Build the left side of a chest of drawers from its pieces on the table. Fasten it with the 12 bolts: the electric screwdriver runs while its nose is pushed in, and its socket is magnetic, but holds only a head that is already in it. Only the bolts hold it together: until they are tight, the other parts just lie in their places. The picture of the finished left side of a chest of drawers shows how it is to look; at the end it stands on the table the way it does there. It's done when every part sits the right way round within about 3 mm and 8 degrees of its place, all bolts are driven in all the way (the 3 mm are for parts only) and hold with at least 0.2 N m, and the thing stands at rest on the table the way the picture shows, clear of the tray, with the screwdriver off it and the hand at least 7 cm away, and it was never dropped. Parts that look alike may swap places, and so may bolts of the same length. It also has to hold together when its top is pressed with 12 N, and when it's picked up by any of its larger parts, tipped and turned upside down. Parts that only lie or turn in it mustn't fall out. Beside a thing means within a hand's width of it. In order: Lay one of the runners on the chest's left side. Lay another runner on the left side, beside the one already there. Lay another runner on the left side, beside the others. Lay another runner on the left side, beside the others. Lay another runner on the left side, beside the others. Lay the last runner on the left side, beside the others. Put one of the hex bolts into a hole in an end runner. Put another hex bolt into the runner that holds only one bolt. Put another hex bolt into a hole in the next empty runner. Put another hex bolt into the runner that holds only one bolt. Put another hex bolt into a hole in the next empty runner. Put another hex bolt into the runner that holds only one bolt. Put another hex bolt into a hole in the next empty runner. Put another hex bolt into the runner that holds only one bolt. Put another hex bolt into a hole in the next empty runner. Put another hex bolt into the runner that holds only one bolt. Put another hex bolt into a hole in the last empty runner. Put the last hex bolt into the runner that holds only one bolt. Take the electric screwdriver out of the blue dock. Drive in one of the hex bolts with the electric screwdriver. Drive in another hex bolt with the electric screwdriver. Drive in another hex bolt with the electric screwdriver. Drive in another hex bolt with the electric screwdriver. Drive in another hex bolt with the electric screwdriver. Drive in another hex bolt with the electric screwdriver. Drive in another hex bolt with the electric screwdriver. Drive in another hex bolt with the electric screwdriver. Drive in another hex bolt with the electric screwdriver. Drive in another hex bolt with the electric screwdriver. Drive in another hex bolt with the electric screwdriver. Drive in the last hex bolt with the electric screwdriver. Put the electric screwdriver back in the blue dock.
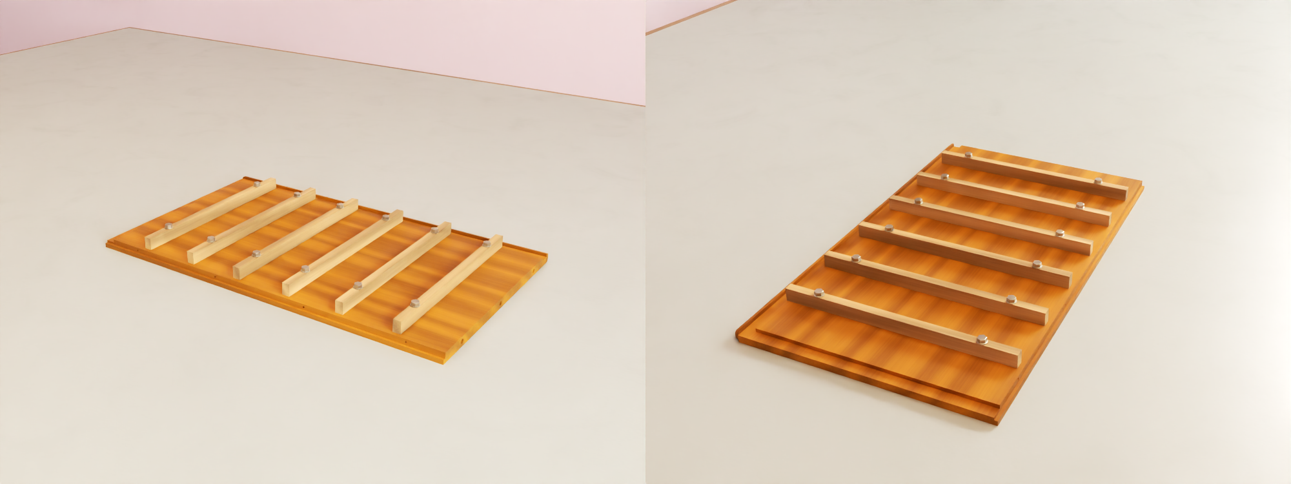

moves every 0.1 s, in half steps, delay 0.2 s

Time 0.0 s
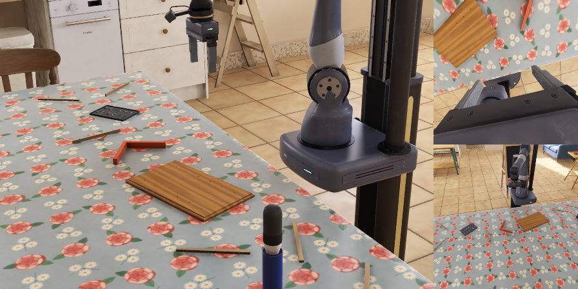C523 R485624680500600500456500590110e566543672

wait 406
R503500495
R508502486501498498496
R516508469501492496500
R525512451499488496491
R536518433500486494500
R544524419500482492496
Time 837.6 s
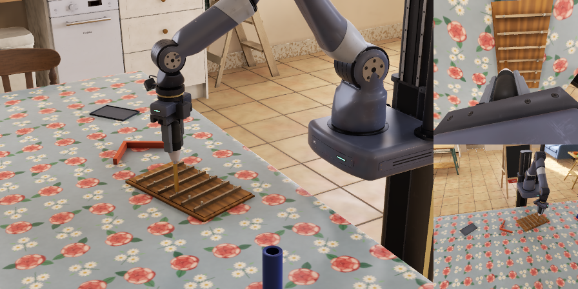C523 R467655611500600501552500585036e532548633

hold
hold
R502514501
R502518501
R502524501
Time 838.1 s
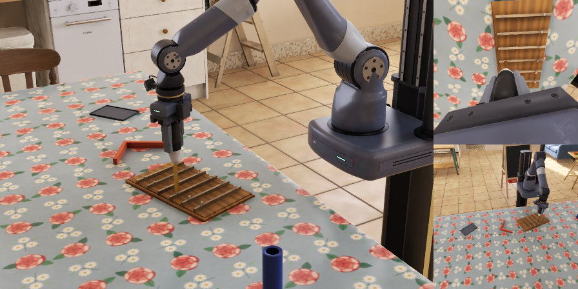C523 R467655611500600501552500585036e532549633

R501526502
R501528502
hold
R502530501
hold
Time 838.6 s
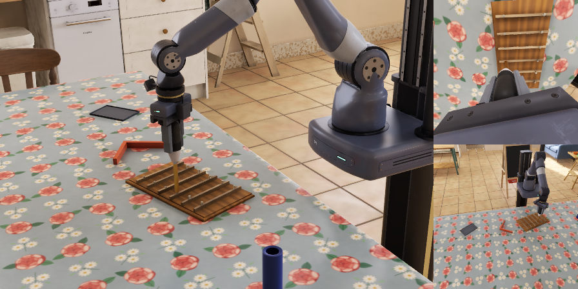C523 R467656611500600500552500585036e532549633

hold
hold
hold
R502530501
hold
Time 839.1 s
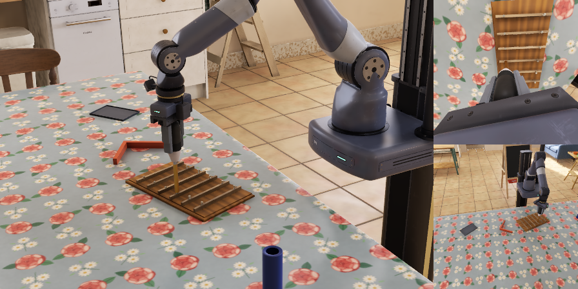C523 R467656611500600500552500585036e532549633

hold
hold
hold
R501530502
hold
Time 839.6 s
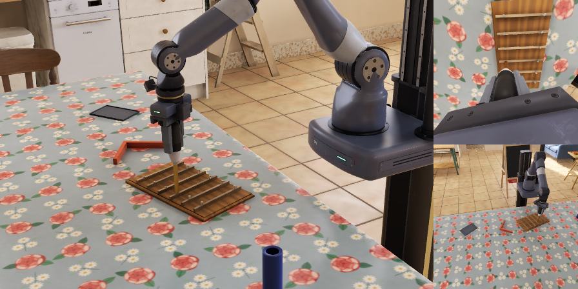C523 R467656611500600501552500585036e532549633

R502530501
R502530501
hold
hold
hold
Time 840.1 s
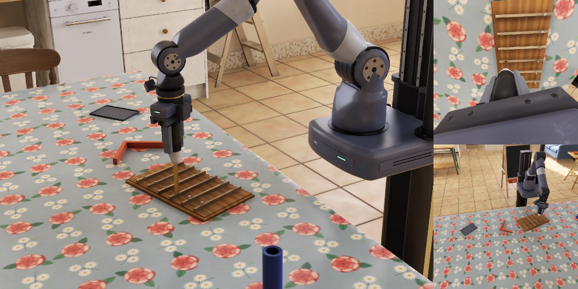C523 R467656611500600501552500585036e532549633

R502530501
hold
R502530501
hold
hold
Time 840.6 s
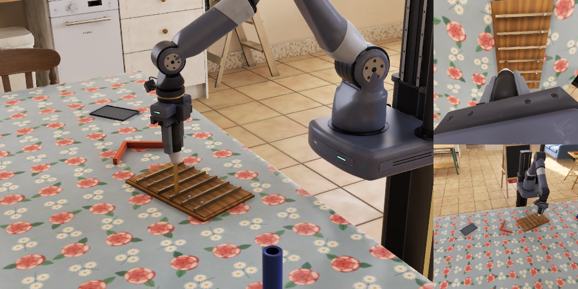C523 R467656611500600501552500585036e532549633

R502532501
hold
R501530502
hold
hold
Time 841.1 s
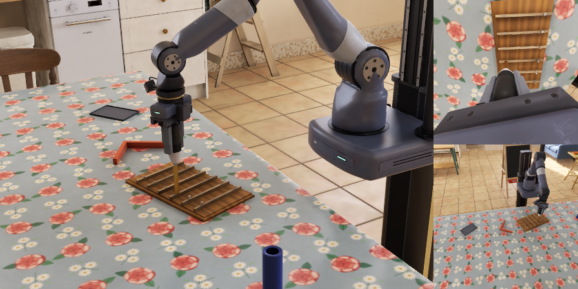C523 R467656611500600501552500585036e532549633

R502530501
hold
R502530501
hold
hold
